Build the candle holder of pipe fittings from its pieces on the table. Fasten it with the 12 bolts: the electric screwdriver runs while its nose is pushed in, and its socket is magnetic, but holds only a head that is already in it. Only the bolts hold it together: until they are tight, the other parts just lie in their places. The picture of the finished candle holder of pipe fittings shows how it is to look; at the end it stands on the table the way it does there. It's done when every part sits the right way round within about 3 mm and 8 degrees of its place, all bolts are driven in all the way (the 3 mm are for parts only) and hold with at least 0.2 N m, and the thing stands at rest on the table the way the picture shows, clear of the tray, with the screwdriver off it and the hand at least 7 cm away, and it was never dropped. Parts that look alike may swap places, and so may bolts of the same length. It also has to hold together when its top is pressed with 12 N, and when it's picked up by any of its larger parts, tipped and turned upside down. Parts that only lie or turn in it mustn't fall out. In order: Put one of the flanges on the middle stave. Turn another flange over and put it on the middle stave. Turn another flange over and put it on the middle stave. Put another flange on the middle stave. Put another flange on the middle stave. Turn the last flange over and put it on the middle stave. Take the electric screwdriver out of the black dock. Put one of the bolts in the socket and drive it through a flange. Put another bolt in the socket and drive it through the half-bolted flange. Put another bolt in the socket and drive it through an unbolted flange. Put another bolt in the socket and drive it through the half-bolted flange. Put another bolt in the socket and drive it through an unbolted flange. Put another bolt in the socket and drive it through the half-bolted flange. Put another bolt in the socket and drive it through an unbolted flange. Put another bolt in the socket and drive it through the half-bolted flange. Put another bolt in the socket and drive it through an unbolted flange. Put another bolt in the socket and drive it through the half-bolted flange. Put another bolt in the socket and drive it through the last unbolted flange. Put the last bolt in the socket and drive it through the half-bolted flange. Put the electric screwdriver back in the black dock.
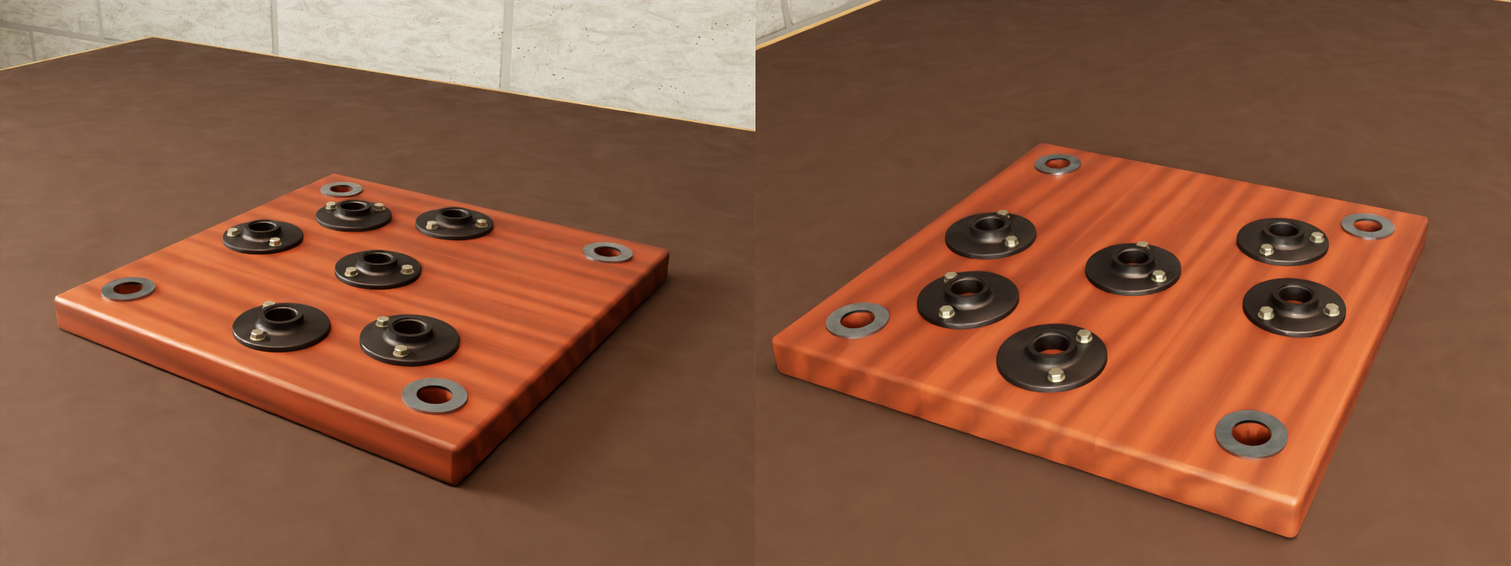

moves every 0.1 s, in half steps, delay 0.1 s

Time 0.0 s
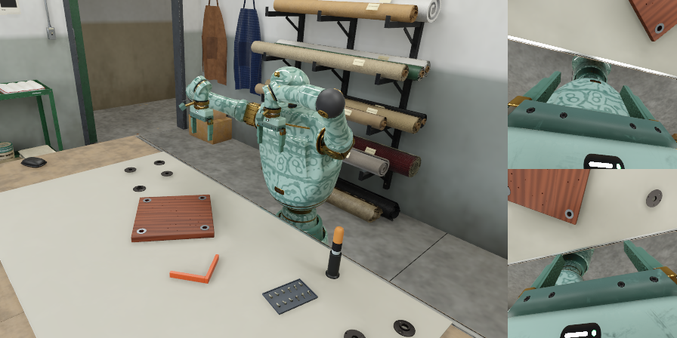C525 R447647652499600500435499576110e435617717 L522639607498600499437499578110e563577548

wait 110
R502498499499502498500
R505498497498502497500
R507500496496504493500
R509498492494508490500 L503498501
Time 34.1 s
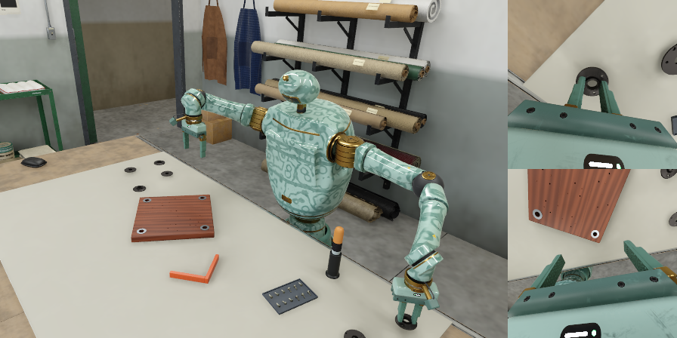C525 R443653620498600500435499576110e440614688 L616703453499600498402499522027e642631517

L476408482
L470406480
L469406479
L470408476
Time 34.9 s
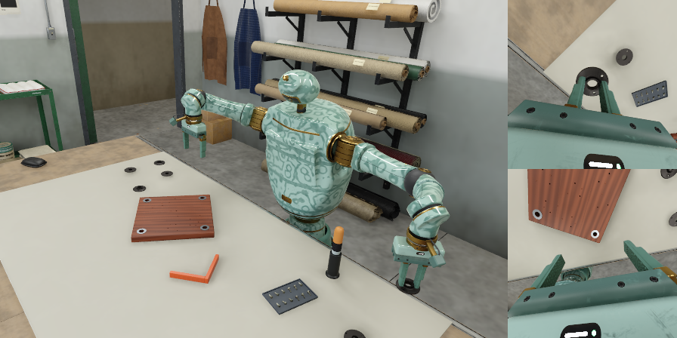C525 R443653620498600500435499576110e440614688 L604665444499600499402499522027e628624509

L491474492
L495488496
hold
hold
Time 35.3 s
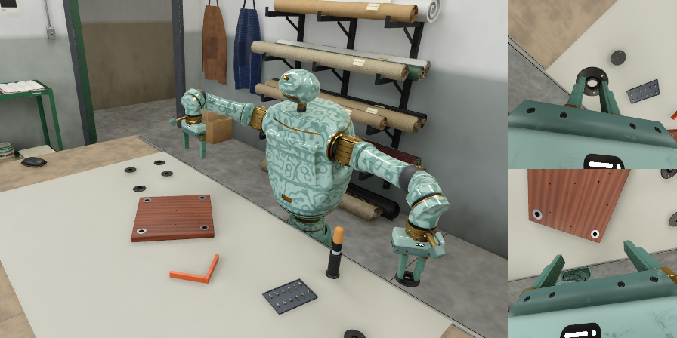C525 R443653620499600500435499576110e440614688 L603660442499600499402499522027e625623508

hold
L500498500
B500495500
B500485500
B500473500
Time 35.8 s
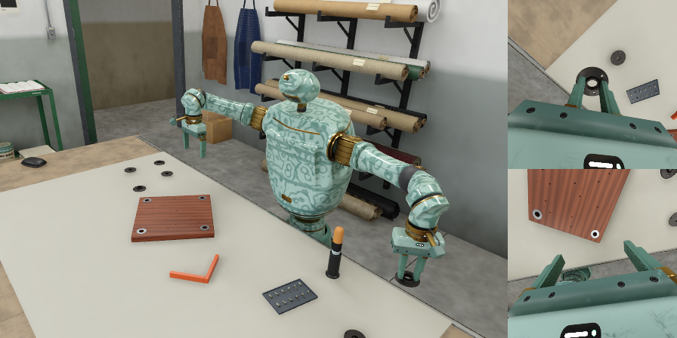C525 R442653620498600500435499576110e438614691 L602661443499600499402499522027e623623510

B500462499
B500454499
B500447499
B500442499
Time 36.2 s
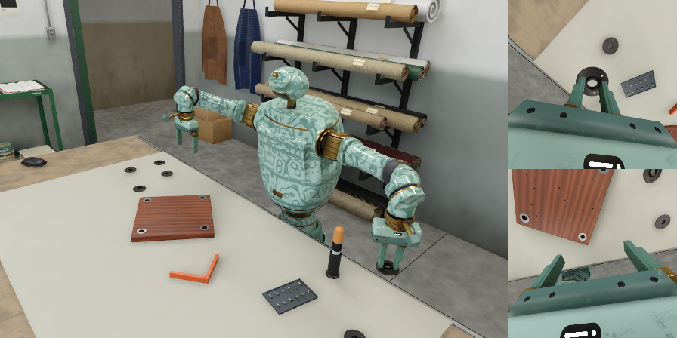C525 R432653632498600500436499577110e429614701 L591660454499600499403499522027e614623520

B500441500
B500442500
B500447499
B500454499
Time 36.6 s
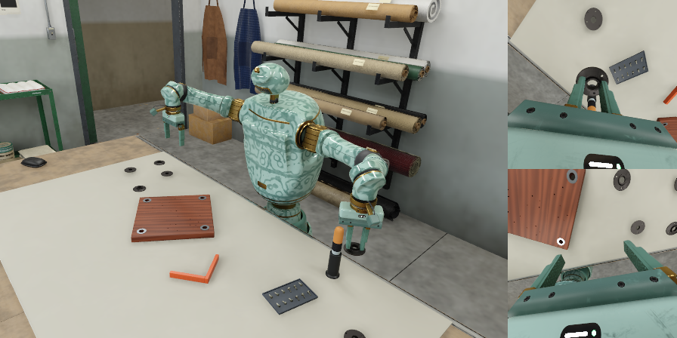C525 R413653655499600500436499577110e408614725 L572660476499600499403499523027e593623543

B500462499
B500473500
B500486500
hold
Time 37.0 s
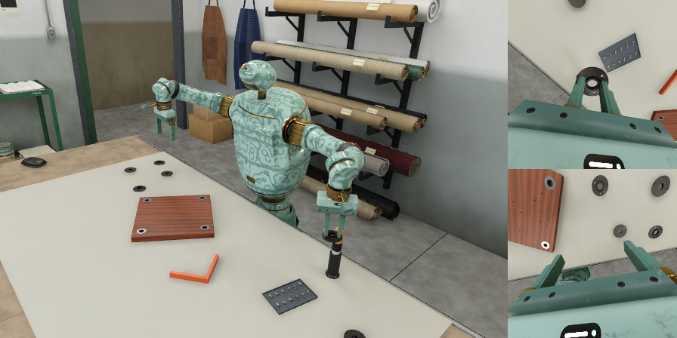C525 R404653666499600500436499577110e401614734 L562660487499600499403500523027e585623552

hold
hold
hold
hold
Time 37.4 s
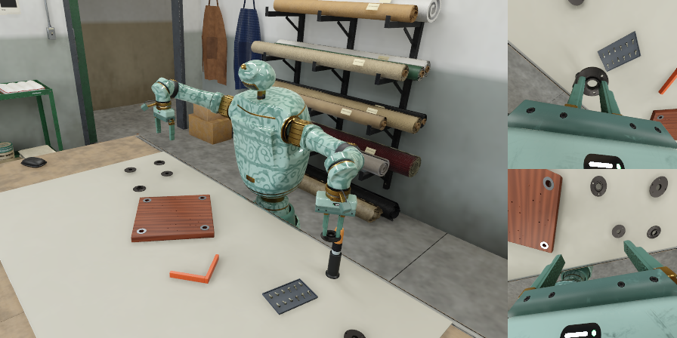C525 R403653666499600500436499577110e400614735 L562660487499600499403499523027e585623553

hold
hold
hold
hold
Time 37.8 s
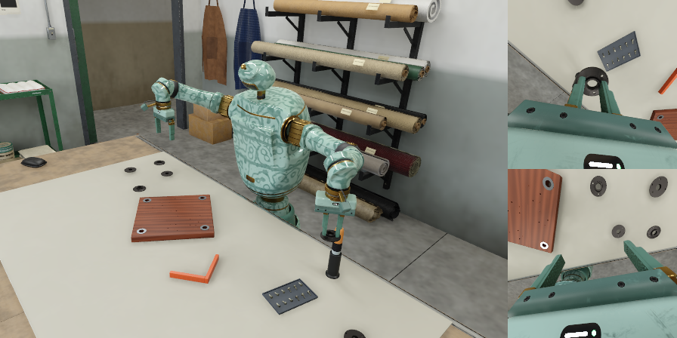C525 R403653666499600500436499577110e401614735 L562660487499600499403499523027e585623553

hold
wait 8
R500510507500500500497 L492502507500508500500
R498528517 L478508518500520500500
R496550533500500500493 L458514531500538500500
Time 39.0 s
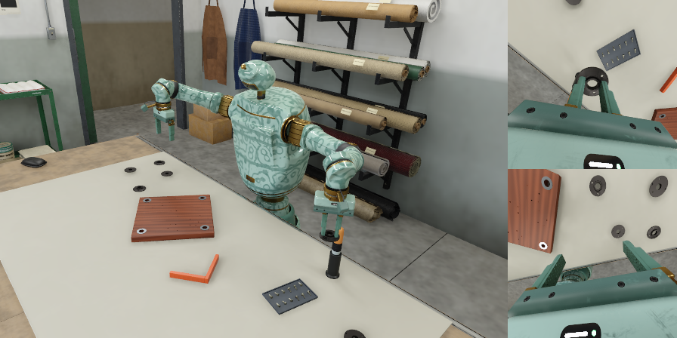C525 R403655667498600500436499577107e401614735 L561661488499600499404500527027e585623553

R490570547 L439518542500554500500
R488584555500500500493 L431522552500564500500
R488588555 L428522558501568502500
R489586553500500500493 L427522561503570501500
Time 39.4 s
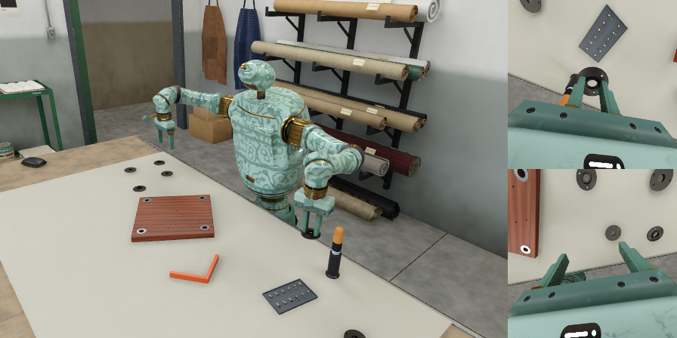C525 R401674678499600500436499577093e404626749 L546666500499600499428500569027e589626554

R489586553 L425524562503570501500
R490584550500500500494 L424524560501570502500
R491576544 L427520561501570502500
R494564538498500501497 L427522561501570502500
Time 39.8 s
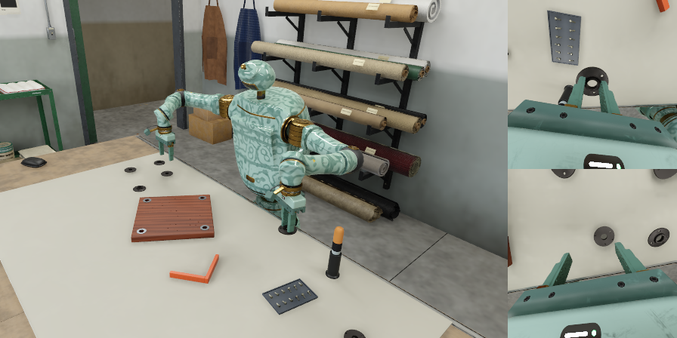C525 R398693689499600500436499577080e409632759 L529671513499600500474499597027e587628553

R495548528 L429526560500570500500
R498532520 L429528560500570500500
R498520513 L426526559503570501500e459504485
R500510507 L423526559502570499500
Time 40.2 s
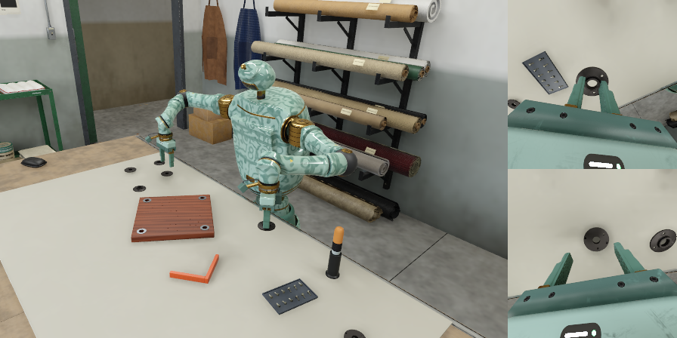C525 R398701694499600500436499577077e412633762 L515677524499600501521499598027e582629551

L423528559500570500500
R501500502500500500503 L426530559501568502500
L426528559501568502500
R500498500500500500496 L426528559499568503500
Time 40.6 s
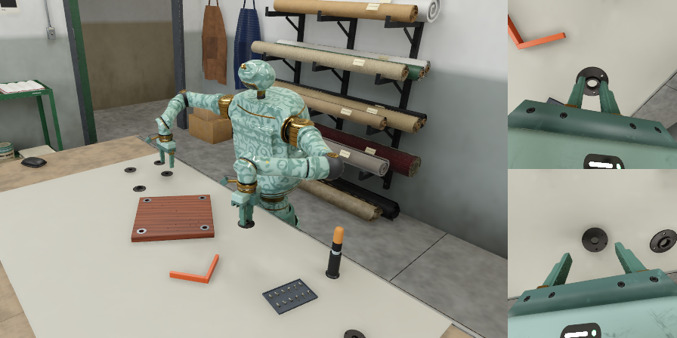C525 R397702694499600500436499577080e412633763 L496684538501600502573498568027e567633547

L426528557499568503500
L426526552500570500500
L427524549500570500500
R501500502 L426526552500568500500
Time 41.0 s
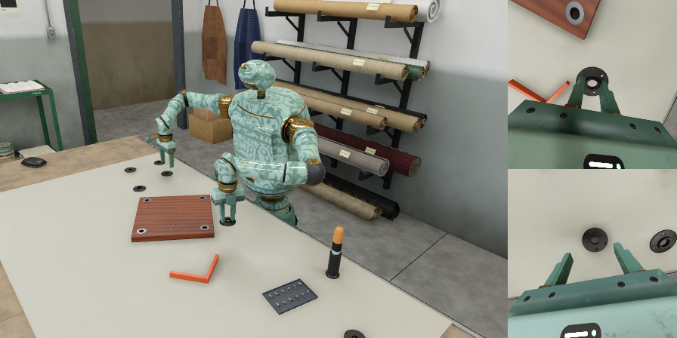C525 R397701694499600500436499577076e412633762 L479691550502600502598498520027e550639547

L424528556499568503500
L422528561499568503500
L421524562499568503500
L424520560499566503500
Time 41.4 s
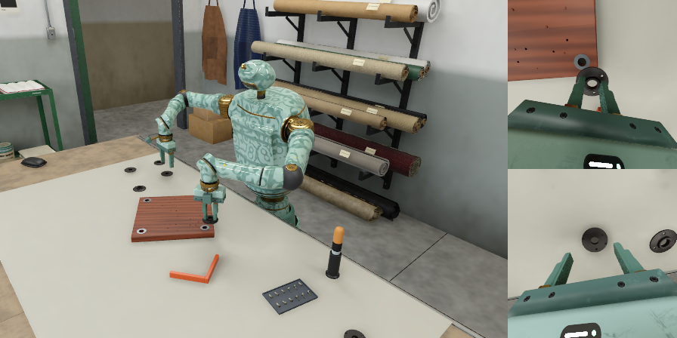C525 R397702694499600500436499577076e412633763 L464696561502600501597498474027e537644550

L433520555500562500500
L447516545500550500500
L463512531499536503500
L475506521499524503500
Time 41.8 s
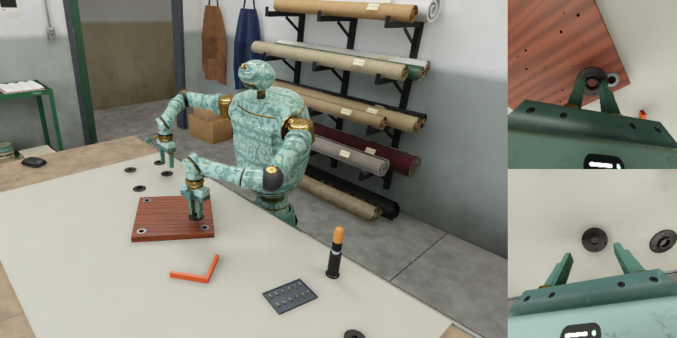C525 R397702694499600500436499577076e412633763 L449701573503600501575499434027e519651558

L486502513498516501500
L492500507500508500500
hold
hold
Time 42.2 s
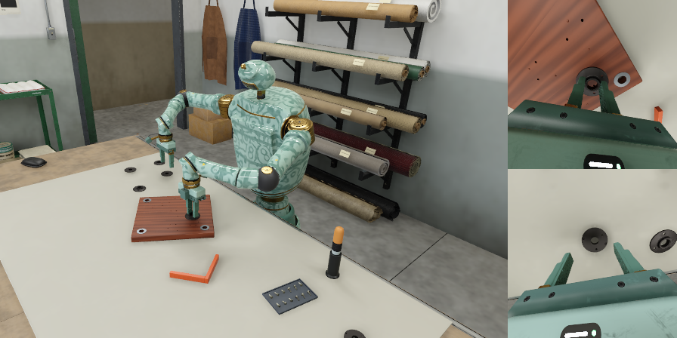C525 R397702694499600500436499577076e412633763 L446702575502600500570499428027e517651559

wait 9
L501498502500502500500
hold
hold
L502508499
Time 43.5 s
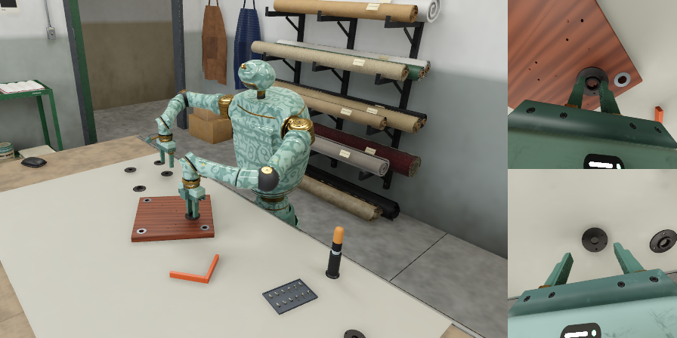C525 R397702694499600500436499577076e412633763 L446702575502600501569499428027e517651559

L501522497
L502528499
L502522499499500498500
L500514500
